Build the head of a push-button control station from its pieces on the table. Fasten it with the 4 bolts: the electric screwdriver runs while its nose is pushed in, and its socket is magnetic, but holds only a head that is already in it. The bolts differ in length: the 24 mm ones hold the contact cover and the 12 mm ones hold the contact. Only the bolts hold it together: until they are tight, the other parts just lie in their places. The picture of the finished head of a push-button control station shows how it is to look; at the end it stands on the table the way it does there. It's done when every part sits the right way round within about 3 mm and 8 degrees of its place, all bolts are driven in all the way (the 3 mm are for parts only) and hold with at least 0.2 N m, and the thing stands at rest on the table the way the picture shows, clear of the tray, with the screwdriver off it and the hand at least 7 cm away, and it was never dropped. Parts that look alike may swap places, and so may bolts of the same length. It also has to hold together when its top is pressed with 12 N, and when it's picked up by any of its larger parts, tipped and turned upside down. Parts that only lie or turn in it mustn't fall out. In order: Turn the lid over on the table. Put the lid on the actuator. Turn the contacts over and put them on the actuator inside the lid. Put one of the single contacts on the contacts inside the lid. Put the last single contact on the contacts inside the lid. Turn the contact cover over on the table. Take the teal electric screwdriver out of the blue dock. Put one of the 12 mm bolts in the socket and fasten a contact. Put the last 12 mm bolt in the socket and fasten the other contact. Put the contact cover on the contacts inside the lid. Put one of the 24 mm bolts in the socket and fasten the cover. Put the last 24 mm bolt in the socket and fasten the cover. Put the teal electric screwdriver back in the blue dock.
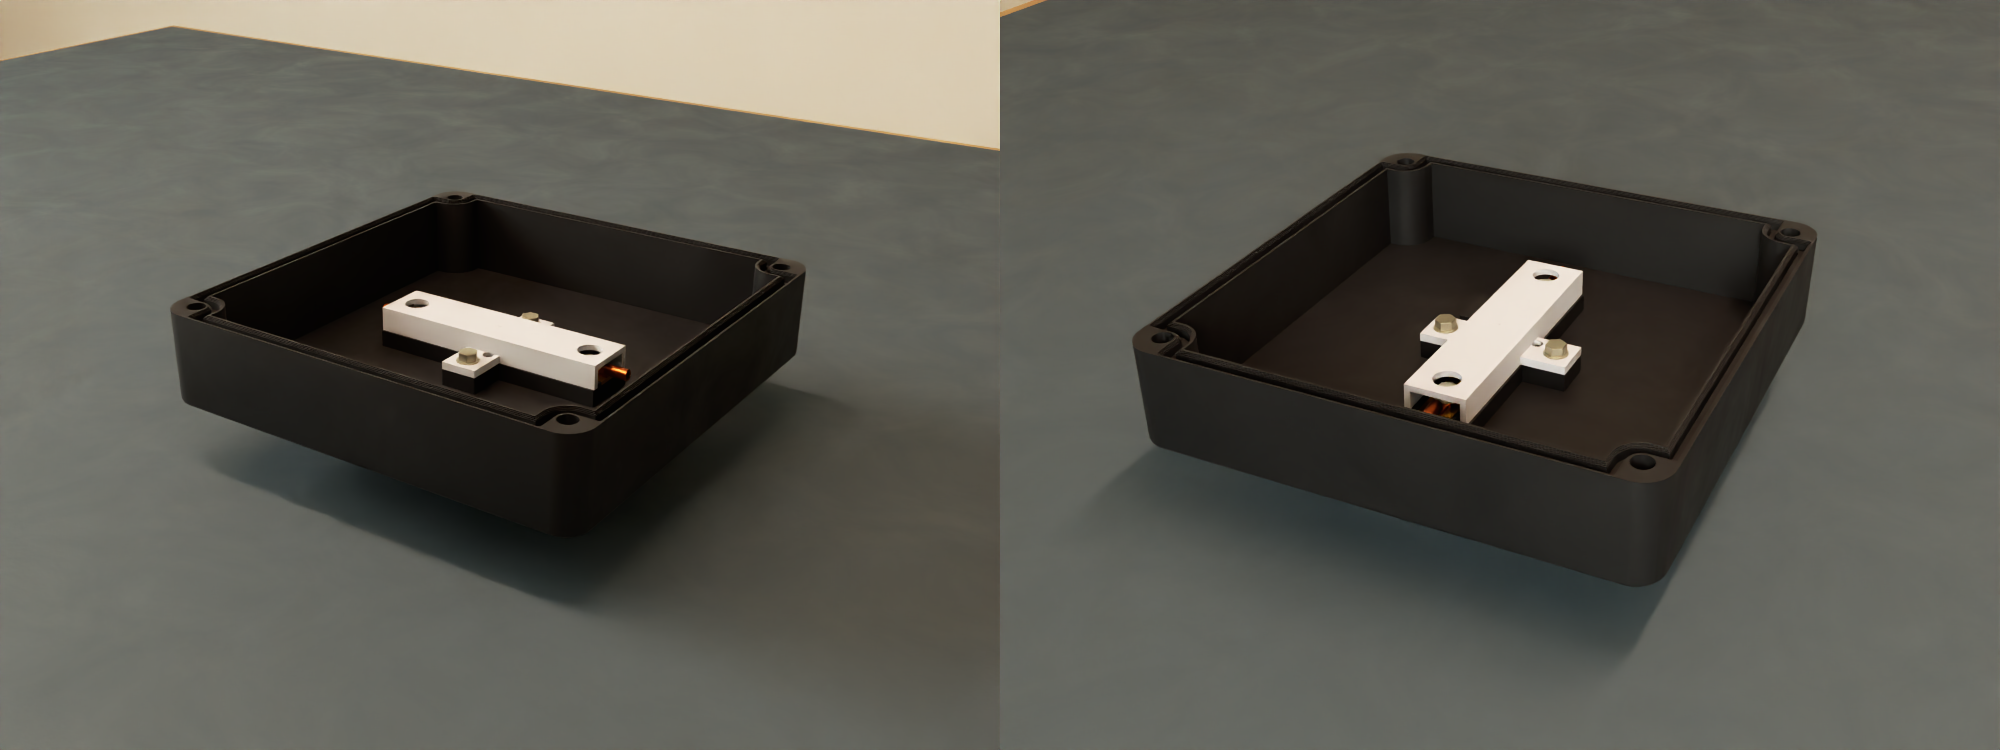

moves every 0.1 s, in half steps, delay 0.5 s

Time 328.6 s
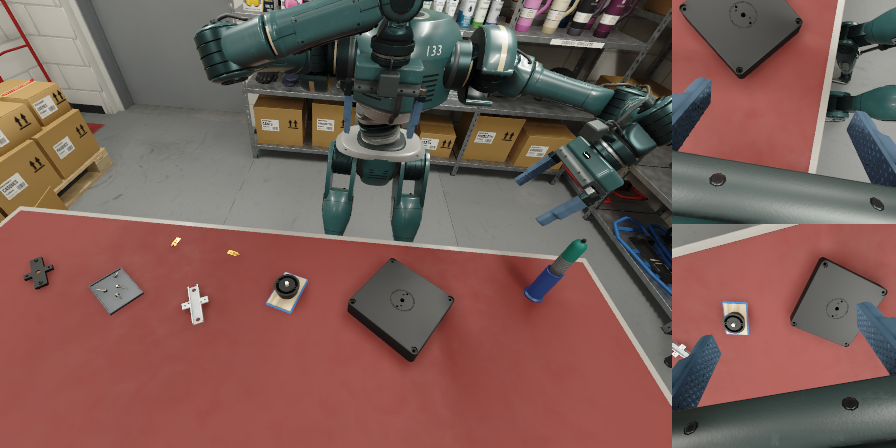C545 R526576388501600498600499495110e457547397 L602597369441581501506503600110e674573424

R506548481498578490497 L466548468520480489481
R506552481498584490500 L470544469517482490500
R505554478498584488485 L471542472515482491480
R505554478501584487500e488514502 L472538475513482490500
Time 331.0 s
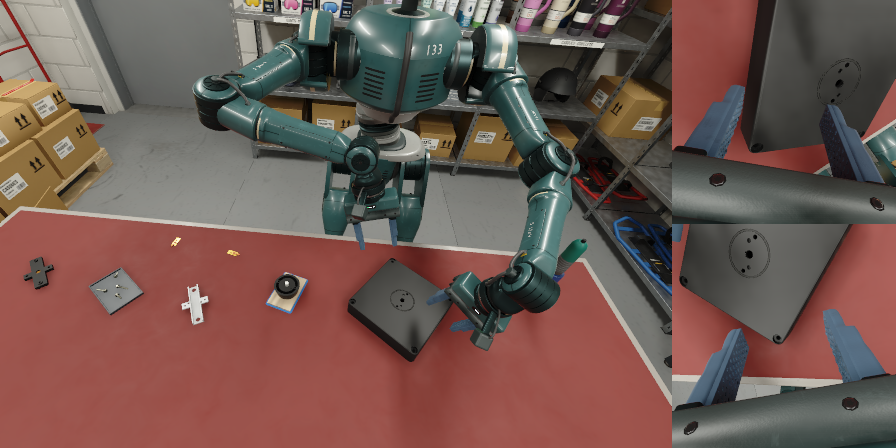C545 R536636364527594480406530514062e449573400 L565651335471593524431462562062e618589384

R501530498
R502520501
hold
hold
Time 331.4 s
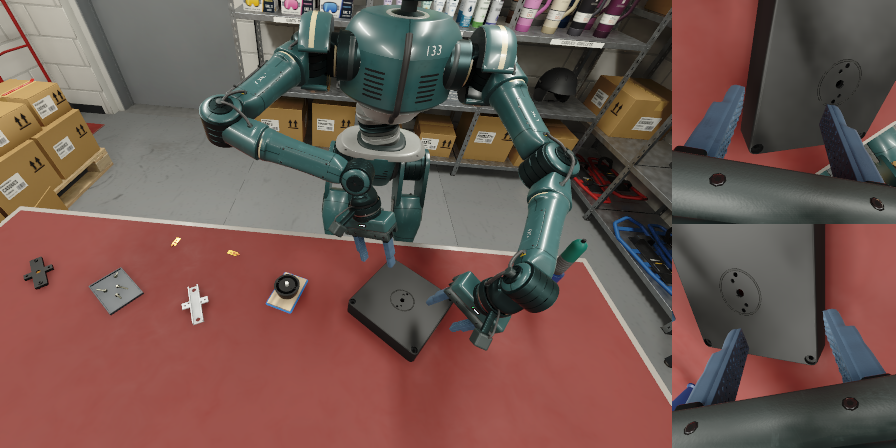C545 R536646361531592476426539555062e449582401 L565651335471593524431463562062e619590384

hold
hold
hold
hold
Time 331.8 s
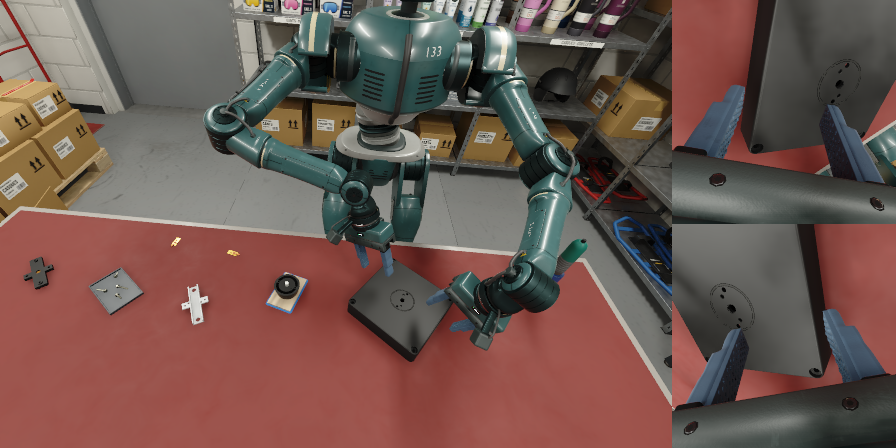C545 R536651360531592476429539559062e450585402 L565651335471593524431463562062e619590384

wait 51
R501506498 L497506501
R502514496 L494514504
R503526493 L491524507
R503532493498500499500 L490532509
R503532493 L491532507
R504528495 L491528505
R503522493 L494522504
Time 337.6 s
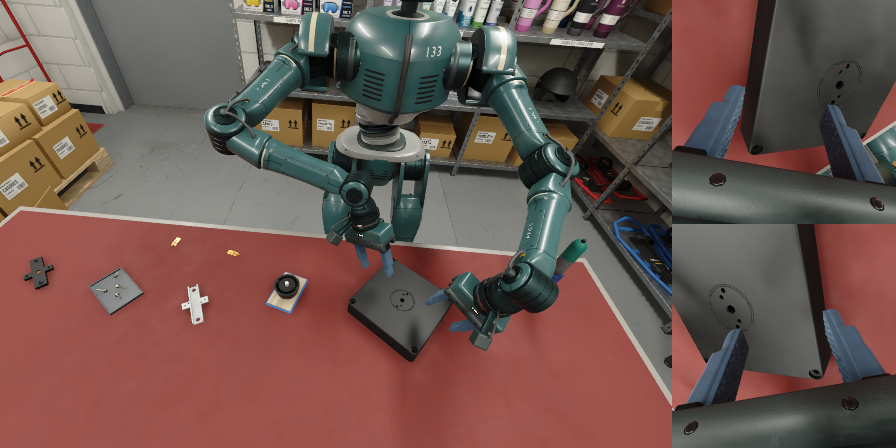C545 R536652360531592476429539559062e451586402 L565652335471593524431462562062e618591384

R504518495 L496520505
R504512495 L494514504
R506508496 L494508504
R507504494 L493502506
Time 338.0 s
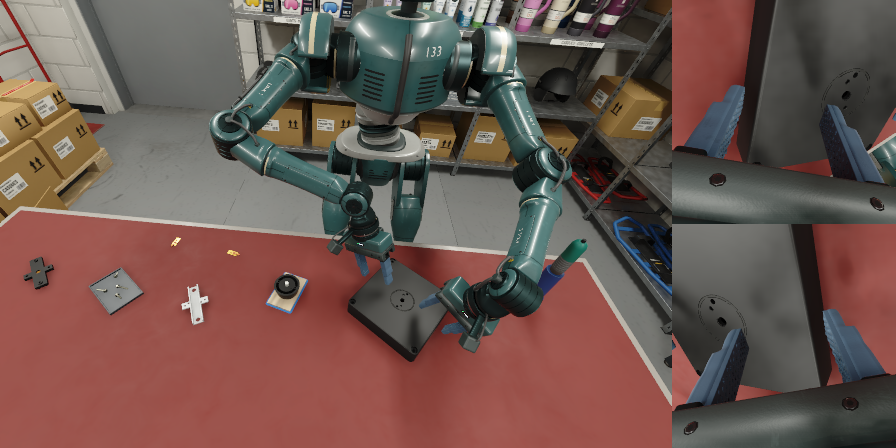C545 R537658359531592475429540558062e452589402 L563658336471593524431462562062e616593385

R507502494e509494495 L493500506
R507500494 L494500504
R507498494 L494500504
R509498493 L491502507
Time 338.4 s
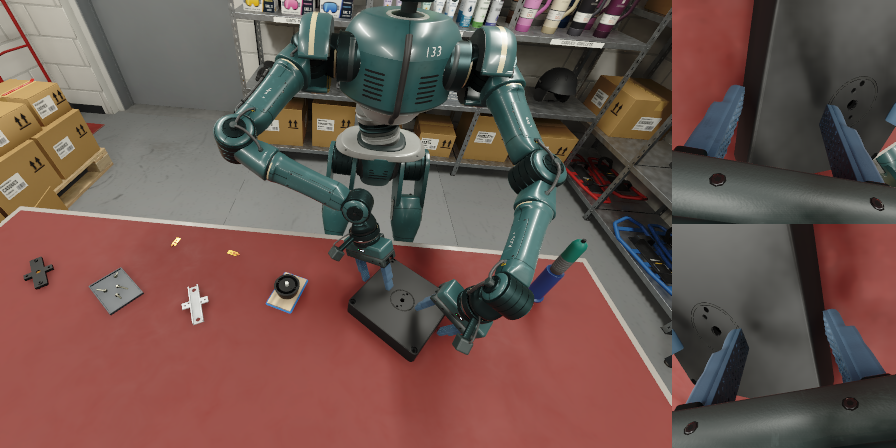C545 R538661358531592475429540558062e454591402 L562661337471593524431462562062e615595385

R510498491 L488502508
R511498490 L487502510502500501500
R514498489 L486502511
L486500511
